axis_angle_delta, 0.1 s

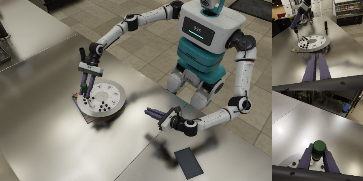R 794 -194 185, 63 33 -71, 47 -88 0, 30. L 576 94 142, 16 -92 -35, -98 -17 0, 10. Base. Camera 1029 515 1025, -43 -49 -76, -77 64 1

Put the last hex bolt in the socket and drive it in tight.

right position: 0.0 0.0 -0.6; rotation: -0.36 0.89 0.27 0.1; gripper: 0.0
left position: 0.0 0.0 0.0; gripper: 1.0
base: 0.0 0.0 0.0
